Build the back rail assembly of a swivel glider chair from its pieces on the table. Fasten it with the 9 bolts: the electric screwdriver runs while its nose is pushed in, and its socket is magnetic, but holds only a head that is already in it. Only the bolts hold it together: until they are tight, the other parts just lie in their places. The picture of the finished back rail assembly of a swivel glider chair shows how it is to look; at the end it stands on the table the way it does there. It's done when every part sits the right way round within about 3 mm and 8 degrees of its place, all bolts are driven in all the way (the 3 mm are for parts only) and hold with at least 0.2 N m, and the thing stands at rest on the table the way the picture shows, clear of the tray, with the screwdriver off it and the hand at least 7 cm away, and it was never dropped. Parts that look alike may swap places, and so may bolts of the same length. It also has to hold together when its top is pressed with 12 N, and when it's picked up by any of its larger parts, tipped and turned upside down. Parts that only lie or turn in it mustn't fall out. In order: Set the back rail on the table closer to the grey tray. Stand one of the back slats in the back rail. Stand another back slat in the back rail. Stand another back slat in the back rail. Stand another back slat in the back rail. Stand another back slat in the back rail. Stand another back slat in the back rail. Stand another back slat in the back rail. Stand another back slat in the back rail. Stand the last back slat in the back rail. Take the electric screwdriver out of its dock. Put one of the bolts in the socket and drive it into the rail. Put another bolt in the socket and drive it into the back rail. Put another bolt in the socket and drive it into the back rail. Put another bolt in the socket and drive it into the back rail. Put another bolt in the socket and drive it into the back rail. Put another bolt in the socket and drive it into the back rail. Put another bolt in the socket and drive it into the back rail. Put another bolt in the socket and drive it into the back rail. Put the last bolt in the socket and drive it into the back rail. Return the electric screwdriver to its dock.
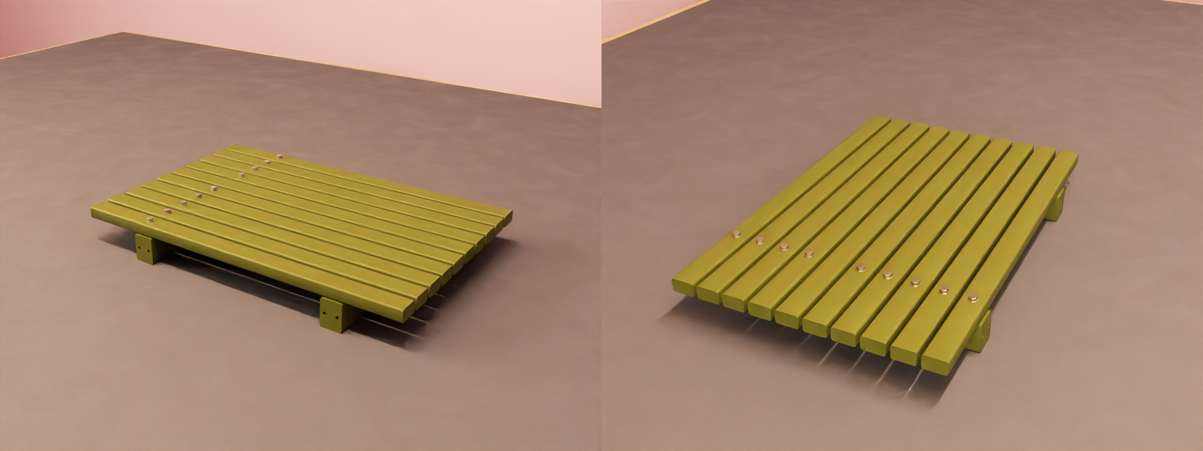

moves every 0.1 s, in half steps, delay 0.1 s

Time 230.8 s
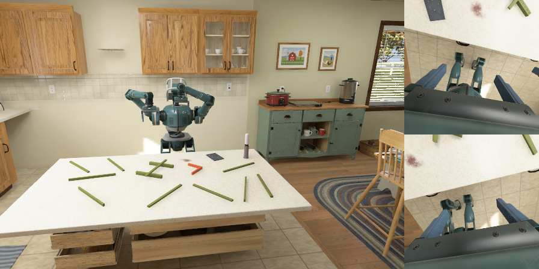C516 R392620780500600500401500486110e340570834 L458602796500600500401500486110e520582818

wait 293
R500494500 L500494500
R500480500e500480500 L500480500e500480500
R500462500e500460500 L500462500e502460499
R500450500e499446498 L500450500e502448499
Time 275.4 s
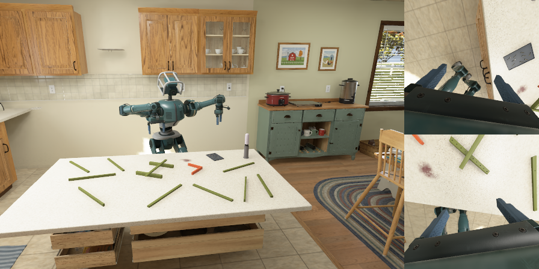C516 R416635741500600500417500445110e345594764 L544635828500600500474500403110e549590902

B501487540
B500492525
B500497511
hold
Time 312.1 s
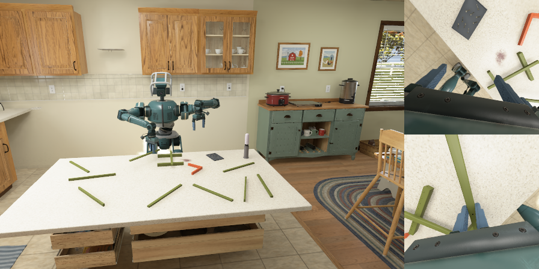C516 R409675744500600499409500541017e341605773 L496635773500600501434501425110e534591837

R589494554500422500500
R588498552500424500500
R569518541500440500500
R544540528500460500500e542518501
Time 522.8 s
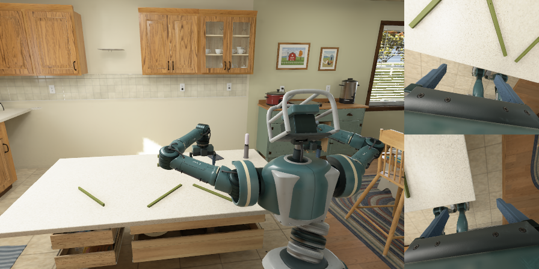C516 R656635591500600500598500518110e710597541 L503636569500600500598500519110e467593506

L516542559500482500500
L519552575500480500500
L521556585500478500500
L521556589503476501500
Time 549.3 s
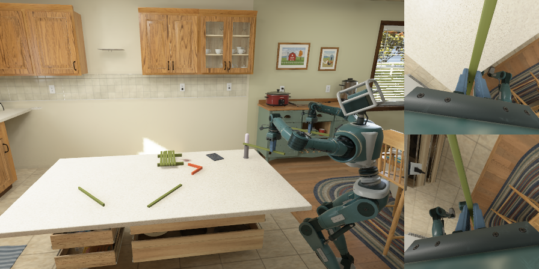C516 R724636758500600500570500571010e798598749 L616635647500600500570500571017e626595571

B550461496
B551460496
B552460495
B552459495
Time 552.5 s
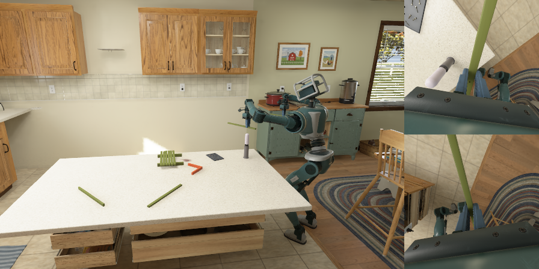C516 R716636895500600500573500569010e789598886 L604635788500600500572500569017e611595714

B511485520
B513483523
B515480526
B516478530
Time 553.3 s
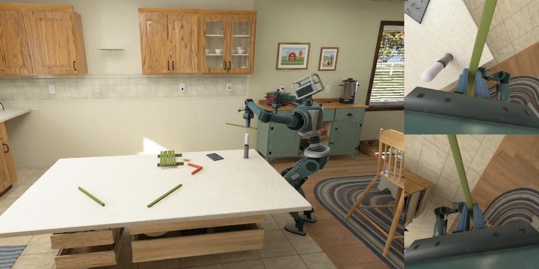C516 R696636912500600500560500580010e770598915 L605635787500600500560500580017e623595716

B524469543
B525467544
B526466546
B527465548
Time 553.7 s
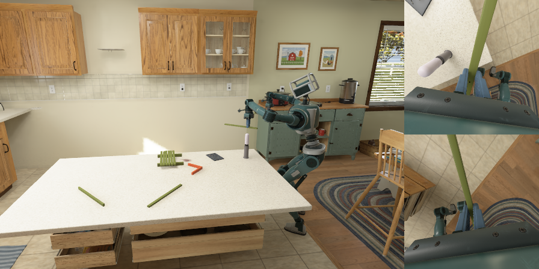C516 R680636923500600500549500587010e752598936 L605635787500600500549500587017e633595719

B528464550
B528463552
B529463553
B530462553
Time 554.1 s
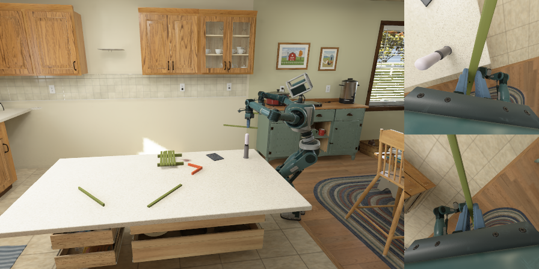C516 R656636933500600500533500594010e728598956 L606635787500600500533500594017e643595724

B530461553
B531460555
B531461555
B531461555
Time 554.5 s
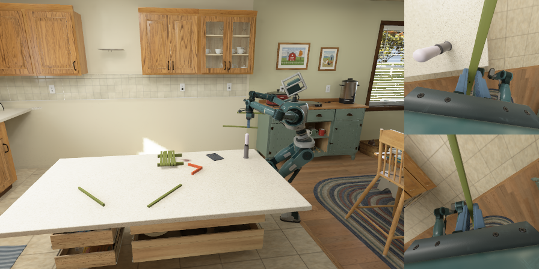C516 R635636939500600500520500598010e699598974 L606635787500600500519500598017e653595731

B531460555
B531460555
B530461554
B530462553
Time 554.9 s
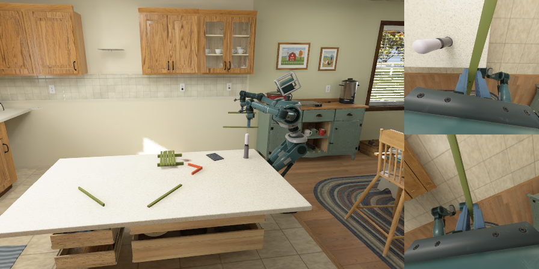C516 R610636942500600500504500600010e668598987 L606635787500600500503500600017e662595740

B529463552
B529463551
B528464550
B527465548
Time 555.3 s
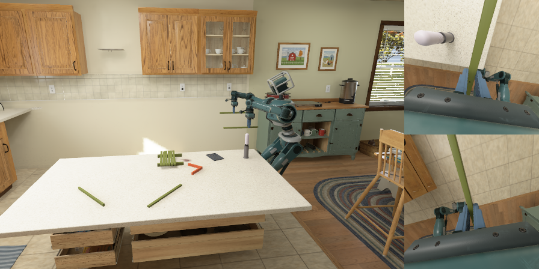C516 R587636941500600500488500599010e638598994 L606635787500600500488500599017e669595749

B525466547
B524468545
B523470542
B522471540
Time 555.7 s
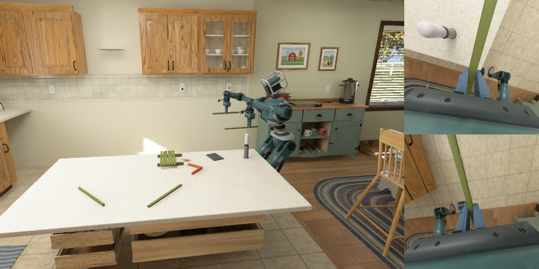C516 R567636937500600500475500597010e610598996 L607635787500600500475500597017e674595757

B521472538
B520474535
B518477532
B516479529
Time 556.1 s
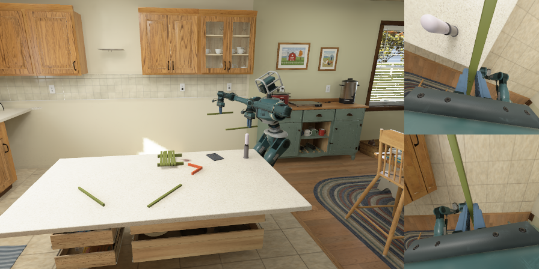C516 R552636932500600500465500594010e588598995 L607635787500600500465500594017e677595765

B514481526
B512482523
B511485520
B509488517
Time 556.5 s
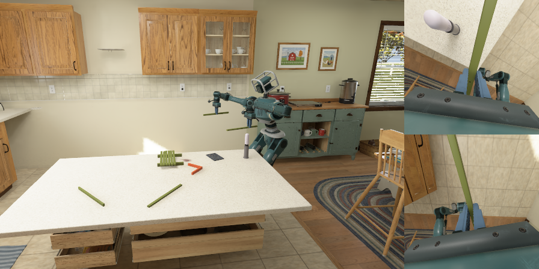C516 R542636928500600500459500591010e574598994 L607635788500600500458500591017e679595770

B507490514
B505492510
B504495507
hold
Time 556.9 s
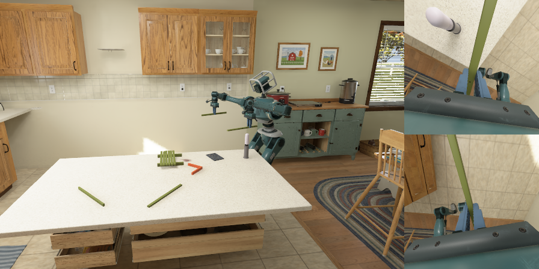C516 R537636926500600500456500590010e567598993 L607635788500600500455500589017e679595772

B502498502
B504496502
B509493505
B514490508
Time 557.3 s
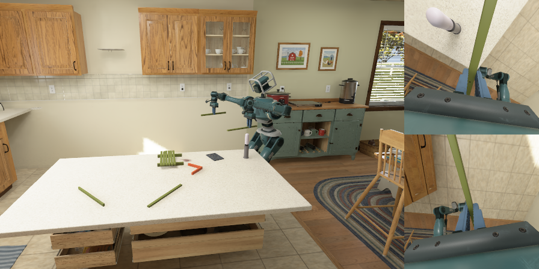C516 R535636925500600500455500589010e564598992 L606635788500600500455500589017e678595773

B519486510
B523483512
B527480515
B530478517
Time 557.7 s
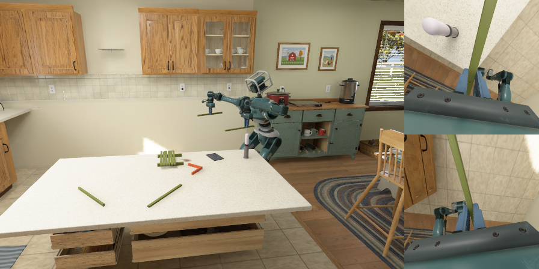C516 R523636922500600500452500588010e550598990 L599635787500600500451500587017e671595775

B534475519
B538473521
B541470523
B543469524
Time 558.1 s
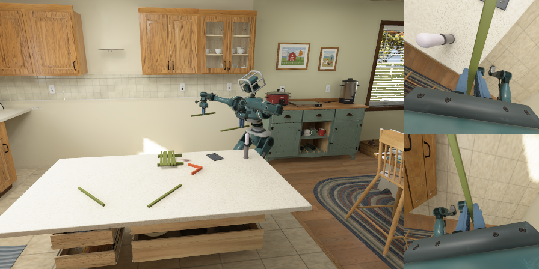C516 R500636915500600500446500584010e526598986 L585635786500600500445500584017e660595779

B546467525
B548465527
B551463528
B552463529
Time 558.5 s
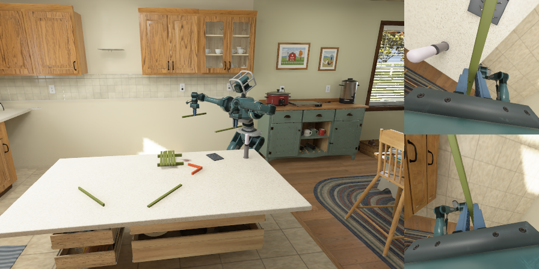C516 R474636905500600500439500579010e495598978 L570635784500600500439500579017e645595782

B553462529
B553462529
B555461530
B555461530
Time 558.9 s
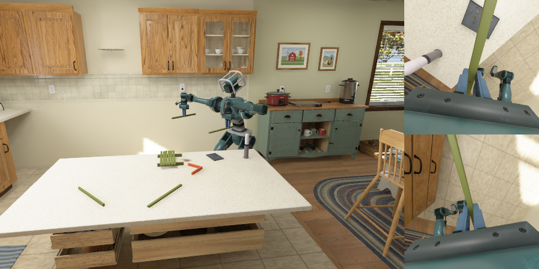C516 R447636892500600500432500574010e461598967 L553635779500600500432500573017e628595784

B554461530
B552462529
B552463528
B550465527
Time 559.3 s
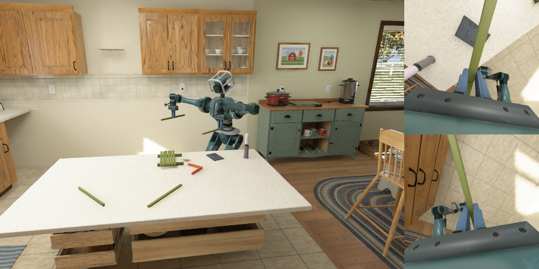C516 R425636879500600500427500568010e429598952 L539635775500600500427500568017e611595785

B548466527
B545467526
B543469524
B540471522
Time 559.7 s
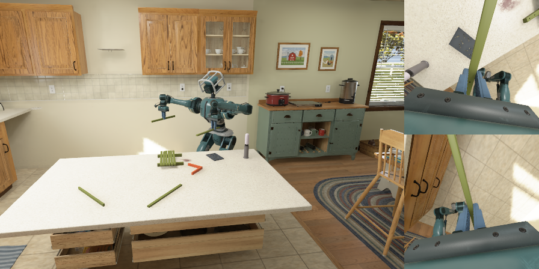C516 R404636864500600500422500563010e402598938 L525635769500600500422500562017e597595785

B537473520
B533475518
B529478516
B526481514
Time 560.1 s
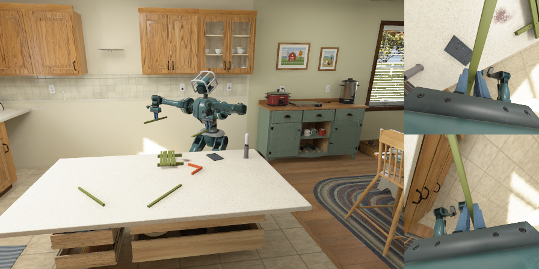C516 R388636852500600500419500558010e383598926 L515635764500600500418500558017e586595784

B521485512
B517488510
B513491507
B508494504
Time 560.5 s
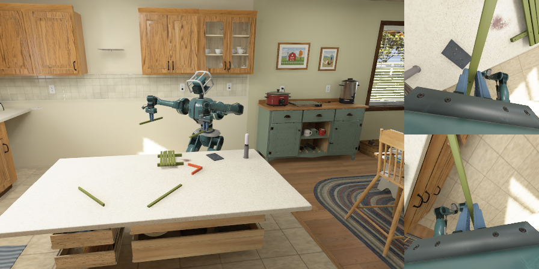C516 R381636845500600500417500556010e373598918 L510635760500600500417500555017e580595783

B504497502
hold
hold
hold
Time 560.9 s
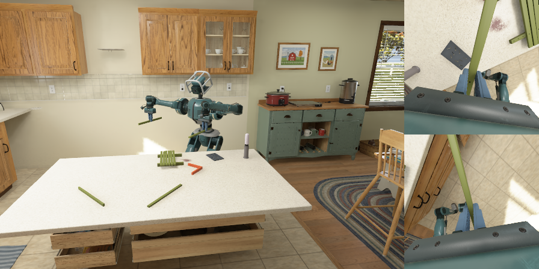C516 R380636845500600500417500555010e372598918 L509635760500600500417500555017e579595783

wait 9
B500500501
B502497508
B504494519
B507490532
B510486543
